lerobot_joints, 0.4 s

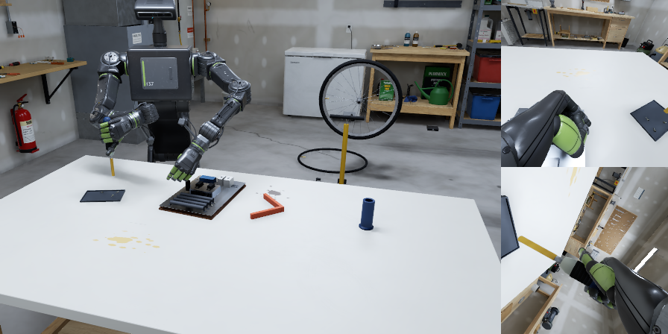R joints 51 3 -55 78 -38 -108 -5, 581 -174 988, 2 -97 -25, 100 4 -4, 0, tips 65 96 78, 21 30 71, 5 29 61, -11 28 56, -27 37 70. L joints 74 30 -95 58 119 -31 13, 638 96 857, -17 -62 -77, -98 15 10, 0, tips 21 -44 80, 17 -47 124, 6 -44 74, -10 -40 66, -22 -38 60. Torso joints 424. Base. Camera 2142 323 1476, -93 4 -36, 4 100 0
{"right_j1.pos": 51.3, "right_j2.pos": 3.3, "right_j3.pos": -55.5, "right_j4.pos": 77.7, "right_j5.pos": -37.8, "right_j6.pos": -108.4, "right_j7.pos": -5.4, "right_grip.pos": 0, "right_thumb_x.pos": 64.8, "right_thumb_y.pos": 96.5, "right_thumb_z.pos": 77.9, "right_index_x.pos": 20.9, "right_index_y.pos": 29.8, "right_index_z.pos": 70.9, "right_middle_x.pos": 5.4, "right_middle_y.pos": 28.7, "right_middle_z.pos": 61.1, "right_ring_x.pos": -10.9, "right_ring_y.pos": 27.7, "right_ring_z.pos": 55.8, "right_little_x.pos": -27.2, "right_little_y.pos": 37.1, "right_little_z.pos": 69.7, "left_j1.pos": 74.4, "left_j2.pos": 30.0, "left_j3.pos": -95.4, "left_j4.pos": 57.8, "left_j5.pos": 118.7, "left_j6.pos": -30.8, "left_j7.pos": 13.1, "left_grip.pos": 0, "left_thumb_x.pos": 21.5, "left_thumb_y.pos": -44.1, "left_thumb_z.pos": 80.4, "left_index_x.pos": 17.3, "left_index_y.pos": -47.0, "left_index_z.pos": 124.1, "left_middle_x.pos": 6.1, "left_middle_y.pos": -43.5, "left_middle_z.pos": 74.3, "left_ring_x.pos": -10.3, "left_ring_y.pos": -40.1, "left_ring_z.pos": 65.6, "left_little_x.pos": -22.2, "left_little_y.pos": -38.5, "left_little_z.pos": 59.6, "t1.pos": 424.2, "forward.pos": 0.0, "left.pos": 0.0, "turn_left.pos": 0.0}

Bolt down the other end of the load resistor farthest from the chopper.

{"right_j1.pos": 50.6, "right_j2.pos": 3.3, "right_j3.pos": -55.4, "right_j4.pos": 76.9, "right_j5.pos": -37.9, "right_j6.pos": -107.6, "right_j7.pos": -4.4, "right_grip.pos": 1, "right_thumb_x.pos": 64.1, "right_thumb_y.pos": 95.8, "right_thumb_z.pos": 79.6, "right_index_x.pos": 21.1, "right_index_y.pos": 29.6, "right_index_z.pos": 68.6, "right_middle_x.pos": 5.5, "right_middle_y.pos": 30.7, "right_middle_z.pos": 58.9, "right_ring_x.pos": -10.9, "right_ring_y.pos": 28.9, "right_ring_z.pos": 53.3, "right_little_x.pos": -27.3, "right_little_y.pos": 37.5, "right_little_z.pos": 67.1, "left_j1.pos": 74.4, "left_j2.pos": 30.0, "left_j3.pos": -95.4, "left_j4.pos": 57.8, "left_j5.pos": 118.7, "left_j6.pos": -30.8, "left_j7.pos": 13.2, "left_grip.pos": 0, "left_thumb_x.pos": 21.5, "left_thumb_y.pos": -44.1, "left_thumb_z.pos": 80.3, "left_index_x.pos": 16.9, "left_index_y.pos": -46.9, "left_index_z.pos": 124.0, "left_middle_x.pos": 6.2, "left_middle_y.pos": -43.4, "left_middle_z.pos": 75.0, "left_ring_x.pos": -10.3, "left_ring_y.pos": -40.0, "left_ring_z.pos": 65.5, "left_little_x.pos": -22.2, "left_little_y.pos": -38.4, "left_little_z.pos": 59.5, "t1.pos": 424.3, "forward.pos": 0.0, "left.pos": 0.1, "turn_left.pos": 0.0}
